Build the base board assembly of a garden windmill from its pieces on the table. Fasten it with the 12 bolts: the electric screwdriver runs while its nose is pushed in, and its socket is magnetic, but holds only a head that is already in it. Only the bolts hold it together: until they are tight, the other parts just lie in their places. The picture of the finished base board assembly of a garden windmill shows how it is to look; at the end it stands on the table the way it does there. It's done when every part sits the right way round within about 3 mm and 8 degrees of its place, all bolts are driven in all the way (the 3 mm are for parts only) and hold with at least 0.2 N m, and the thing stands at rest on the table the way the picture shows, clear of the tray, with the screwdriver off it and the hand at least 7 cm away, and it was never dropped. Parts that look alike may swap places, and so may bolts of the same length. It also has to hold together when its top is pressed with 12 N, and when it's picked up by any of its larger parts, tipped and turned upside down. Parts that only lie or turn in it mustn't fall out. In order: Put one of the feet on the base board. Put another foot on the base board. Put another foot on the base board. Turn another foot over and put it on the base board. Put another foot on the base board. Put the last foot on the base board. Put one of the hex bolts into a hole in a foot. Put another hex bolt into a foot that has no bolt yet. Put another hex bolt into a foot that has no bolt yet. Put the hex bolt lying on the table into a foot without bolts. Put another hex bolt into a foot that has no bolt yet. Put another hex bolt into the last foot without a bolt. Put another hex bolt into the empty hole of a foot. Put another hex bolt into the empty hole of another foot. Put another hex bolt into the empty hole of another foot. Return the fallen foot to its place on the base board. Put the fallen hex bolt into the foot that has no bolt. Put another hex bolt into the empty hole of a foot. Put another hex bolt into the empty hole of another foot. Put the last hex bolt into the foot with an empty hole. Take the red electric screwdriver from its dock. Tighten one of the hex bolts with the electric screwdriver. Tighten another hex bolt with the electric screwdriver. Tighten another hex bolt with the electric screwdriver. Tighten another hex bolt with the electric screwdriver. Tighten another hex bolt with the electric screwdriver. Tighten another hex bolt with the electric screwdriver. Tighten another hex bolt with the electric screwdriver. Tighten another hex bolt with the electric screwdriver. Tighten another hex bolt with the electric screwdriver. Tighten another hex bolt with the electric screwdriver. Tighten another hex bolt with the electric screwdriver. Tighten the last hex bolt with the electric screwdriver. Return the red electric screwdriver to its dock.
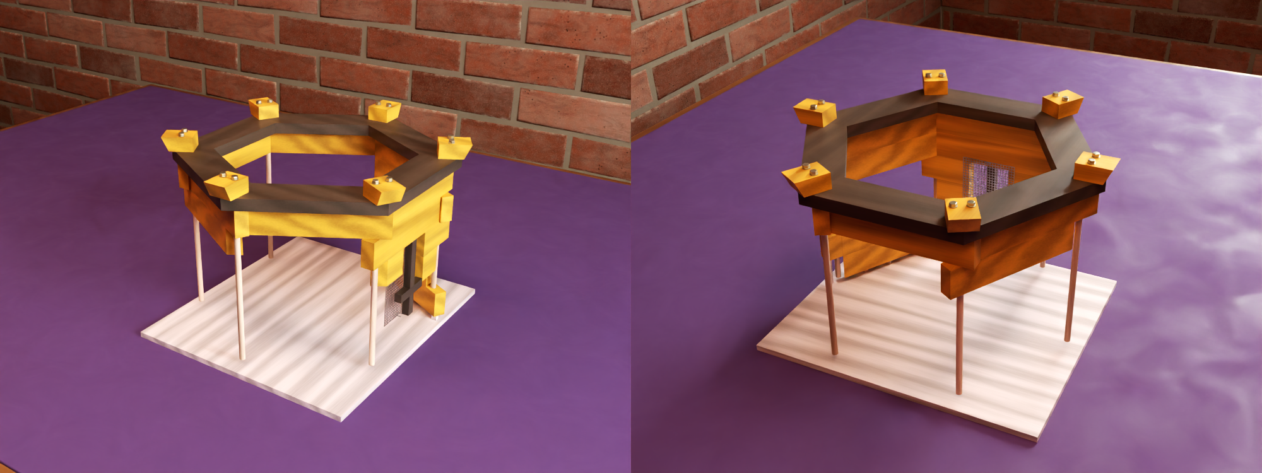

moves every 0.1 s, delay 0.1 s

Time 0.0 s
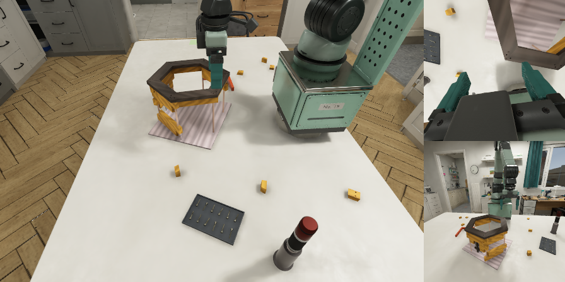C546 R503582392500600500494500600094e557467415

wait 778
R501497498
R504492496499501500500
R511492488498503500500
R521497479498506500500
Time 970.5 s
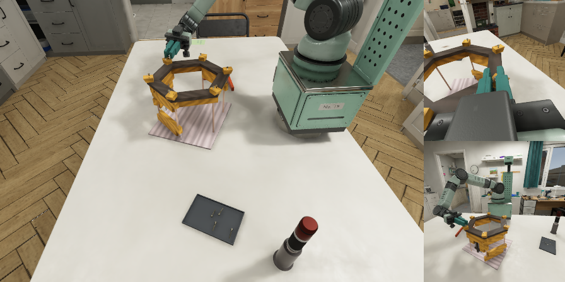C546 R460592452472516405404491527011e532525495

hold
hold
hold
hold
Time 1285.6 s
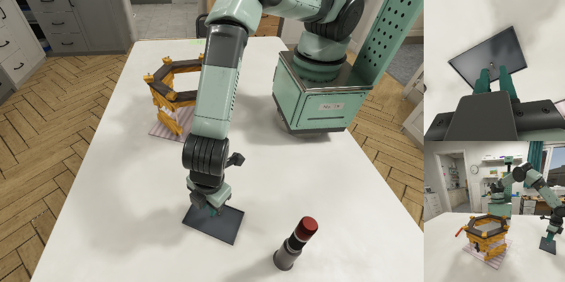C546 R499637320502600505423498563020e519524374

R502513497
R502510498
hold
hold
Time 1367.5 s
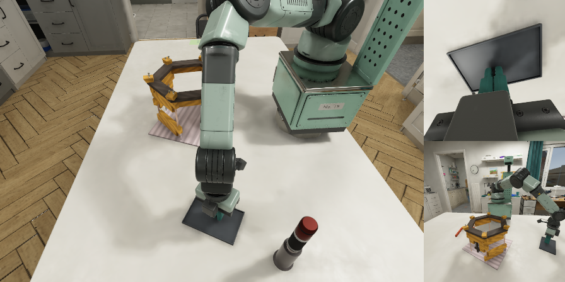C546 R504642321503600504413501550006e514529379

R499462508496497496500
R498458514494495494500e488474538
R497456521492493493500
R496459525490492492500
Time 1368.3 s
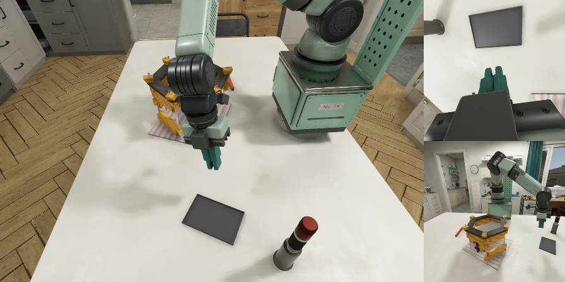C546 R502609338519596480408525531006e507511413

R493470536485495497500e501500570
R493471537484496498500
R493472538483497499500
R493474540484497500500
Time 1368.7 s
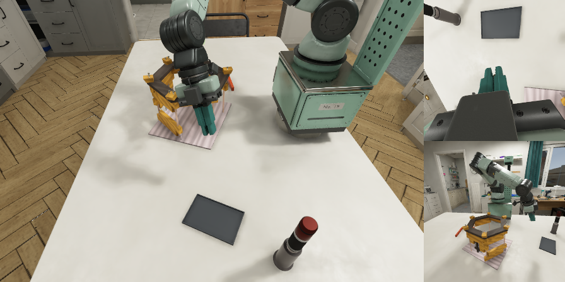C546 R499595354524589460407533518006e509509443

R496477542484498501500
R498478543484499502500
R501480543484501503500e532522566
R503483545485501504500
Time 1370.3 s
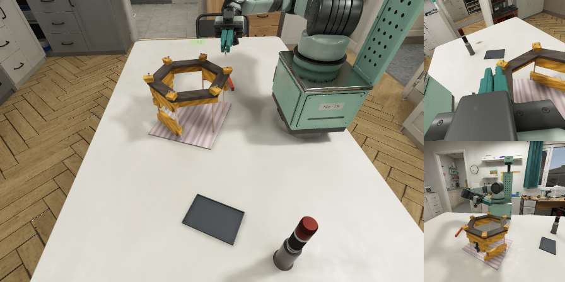C546 R512577429481524405402504521006e598569517

R503517516492506506500e530529489
R501520509496504503500e517510494
R501519505498502502500e509501498
R501515502
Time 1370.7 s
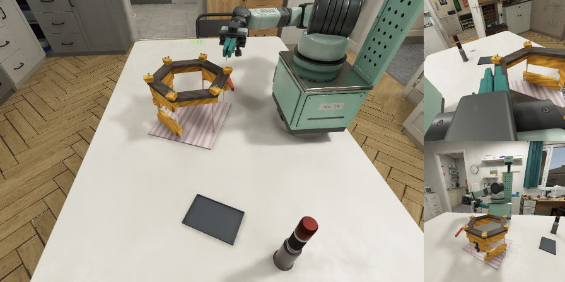C546 R513584434473515405404499528006e606578514

R500509500e500497501
hold
R500501500
hold
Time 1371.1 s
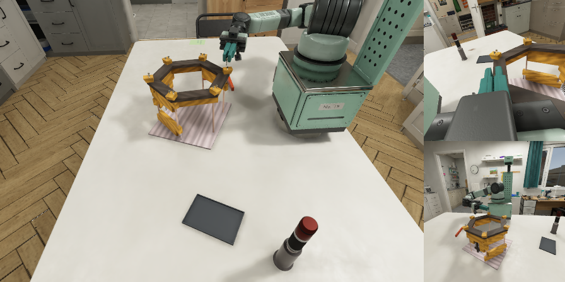C546 R513587434473514405404499528006e607577514

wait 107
R500501500
R500502500e500494502
R500503501e499491503
R499504501e499492502
R500503500
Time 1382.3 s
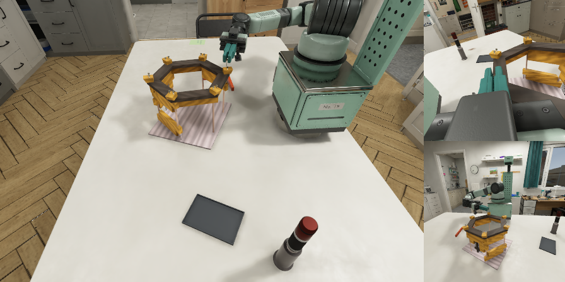C546 R513588434472514405404499528006e607574515

hold
R500501500
R500502500
R500502500
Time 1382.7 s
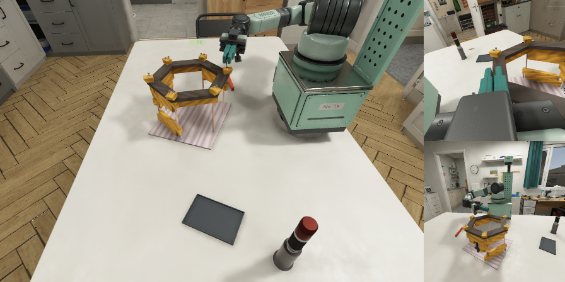C546 R513589434473514405404499528006e607574515

R499501500
R499501500
R500501500
R500501500
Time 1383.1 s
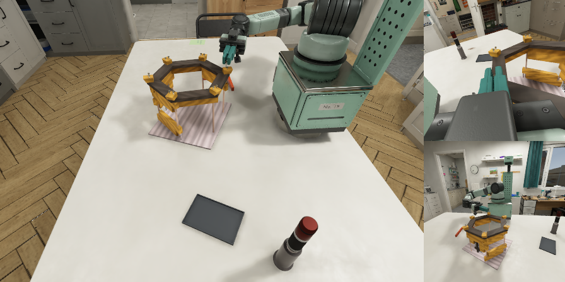C546 R513589434473515405404499528006e606575515

R500502500
R500502500
R501502500
R501503500
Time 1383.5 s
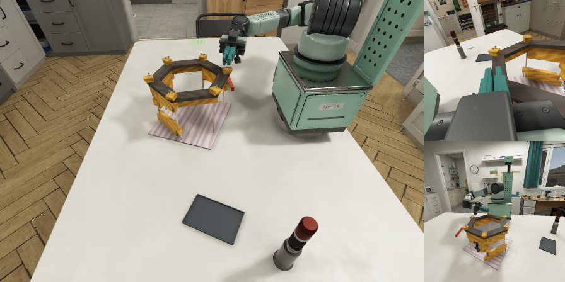C546 R513590434473514405404499528006e606575514

R500504500
R500504500
R500503500
R500502500
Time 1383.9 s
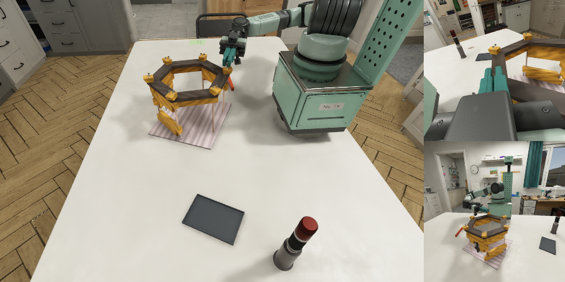C546 R513592434473515405404499528006e607576514

hold
hold
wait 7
R500500500500500500515
R500500500500500500504
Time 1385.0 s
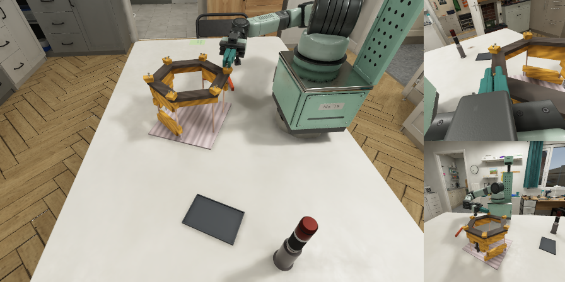C546 R513592434473515405404499528006e607576514

hold
hold
hold
hold
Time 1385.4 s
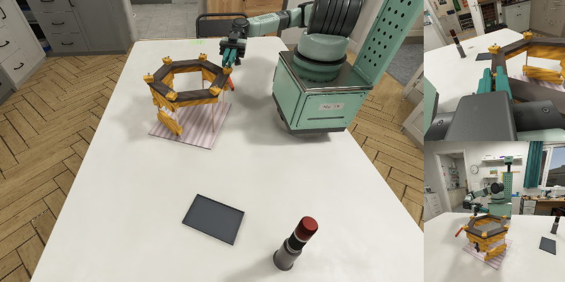C546 R513592434473515405404499528010e607576514

hold
hold
hold
hold
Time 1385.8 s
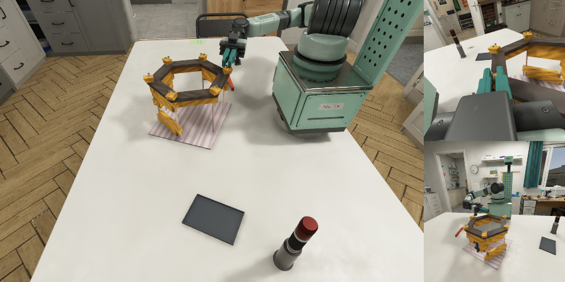C546 R513592434473515405404499528010e607576514

hold
hold
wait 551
R501497503
R502492507
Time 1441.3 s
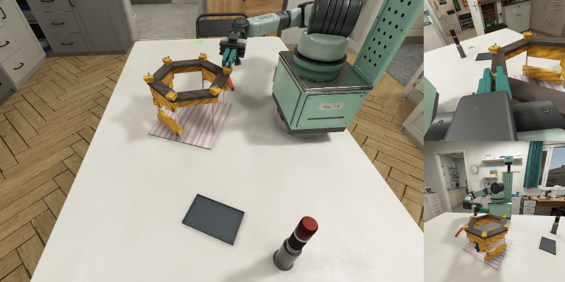C546 R513592434473515405404499528010e607576514

R502487507502499499500
R502484504505497497500
R501484491508495495500
R500487475511493493500
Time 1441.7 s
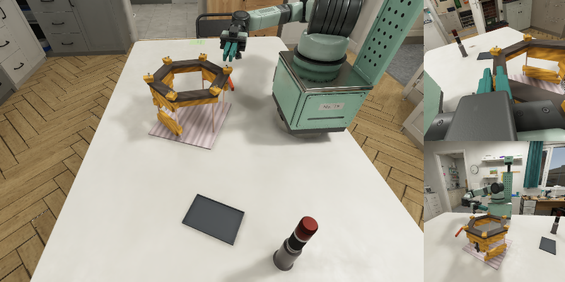C546 R514587436475519405403500526010e607569516

R499490463513492492500
R499491457513492491540
R500492453513493491540
R501494452512495492540
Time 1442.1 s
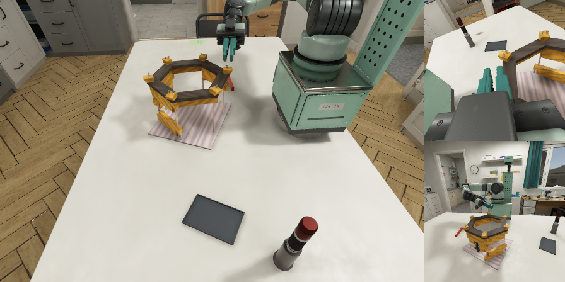C546 R514582422489538408401508515016e588547519

R504495451512496492500
R506496450512497492500
R506497449512497493500
R505497450512498493500
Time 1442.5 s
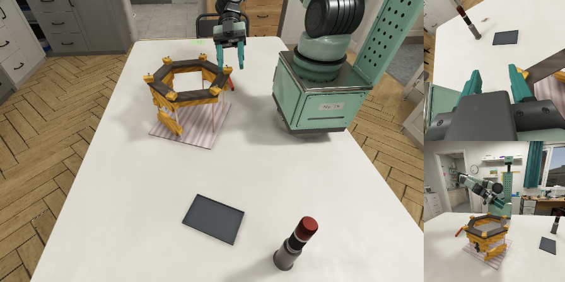C546 R515580400502556417402519511050e561522510

R504498452512499493500
R504499451512500494500
R505499450512500494500
R507499450512501494500
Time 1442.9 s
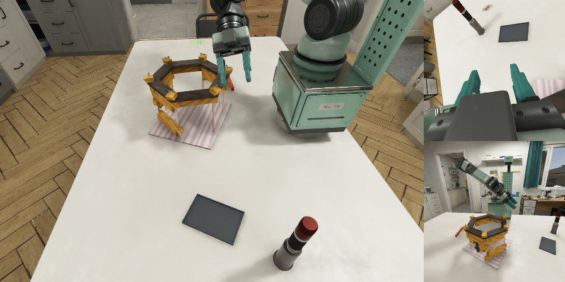C546 R517579378510569429405527513056e540500486

R507500450512502495500
R508501452512502496500
R510502452512502497500
R511502452512503497500
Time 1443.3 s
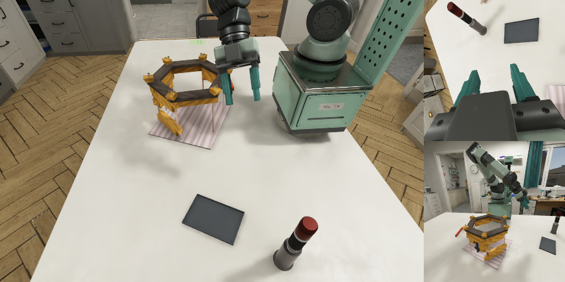C546 R520579353515582444408532521056e530483446

R511502453512504497500
R514503451512504498500
R515504454512505499500
R516505454512506500500
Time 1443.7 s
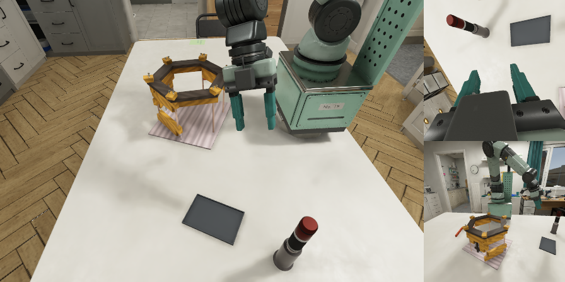C546 R525580335516589457410531531056e532480423

R517505454512506500500e510507442
R518506455513507501500
R518507457513508502500
R520508457513509503500
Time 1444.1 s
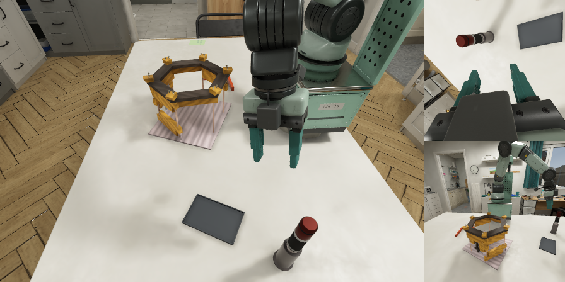C546 R531583315514596474414525545056e536483397

R520511461513509505500
R520513467512509506500
R515513476509509505500
R511512484507507505500
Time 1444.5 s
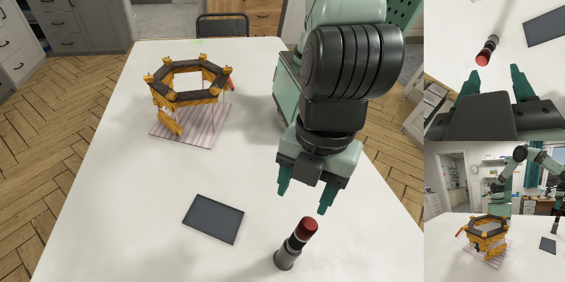C546 R541588296505600494422507562056e547493370

R506511491504504504500
R504511494502502501500
R502508497
R501504500
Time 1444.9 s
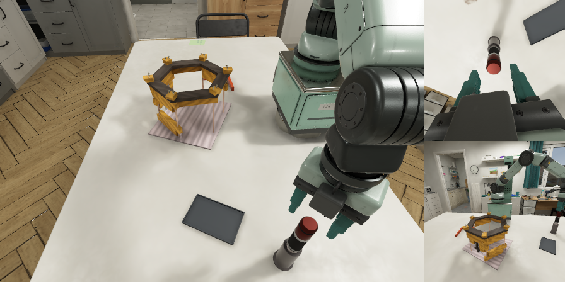C546 R543592293501600500425501566056e549497365

hold
hold
hold
hold
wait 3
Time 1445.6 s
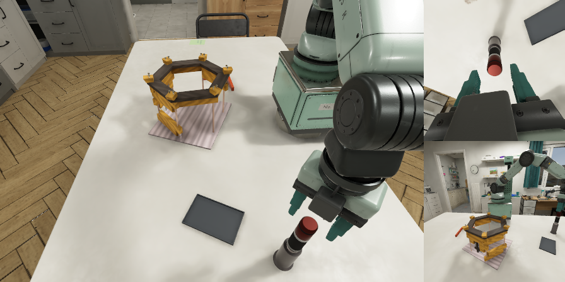C546 R543593293501600500425501566056e549497365

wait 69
R500503500
R500510500
R499519500
R499526500
R499529499
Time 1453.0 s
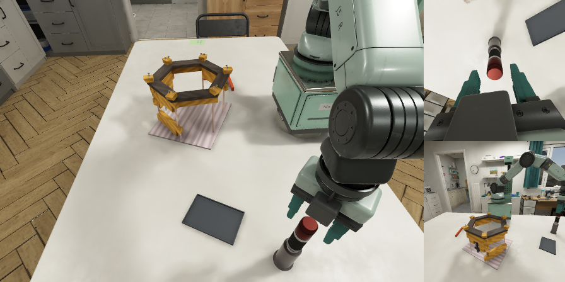C546 R543598293501600500425501566056e549499364

R499529499
R499525499e495514493
R500517500
R500511500
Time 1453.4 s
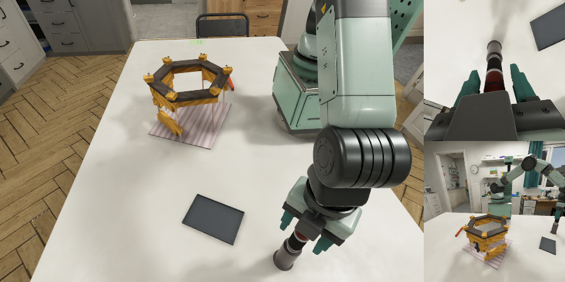C546 R543610292501600500425501566056e547505360

hold
hold
R500500500500500500460
R500500500500500500460
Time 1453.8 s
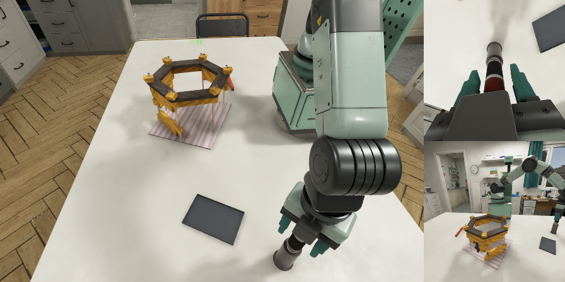C546 R543613292501600500425501566056e546507359

R500500500500500500460
R500500500500500500461
hold
hold
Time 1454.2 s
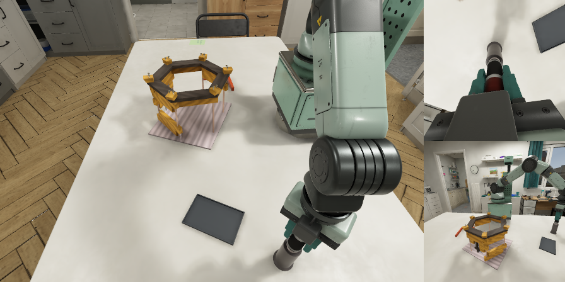C546 R543613292501600500425501566030e546507359

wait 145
R500499500
R501494500
R501486500
R500474499
R499464499
R500456498
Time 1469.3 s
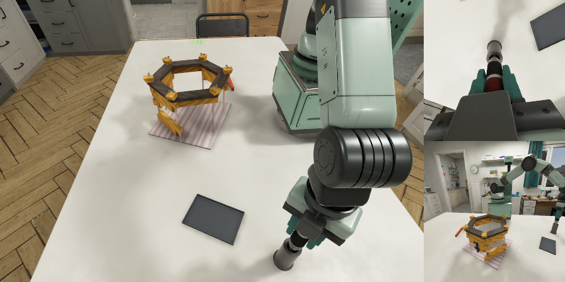C546 R543607292501600500425501566030e547504361

R499452500
R491456511
R481465523
R474472530
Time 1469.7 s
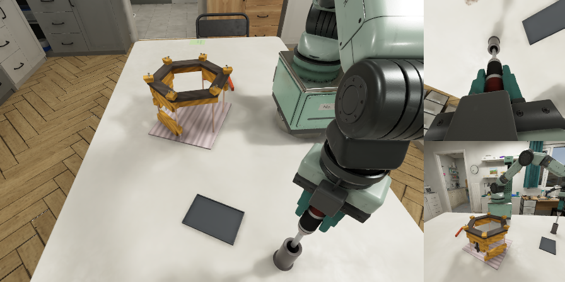C546 R541588294501600500425501566030e549494368

R470477534
R470481537e490481533
R469482539
R468483540
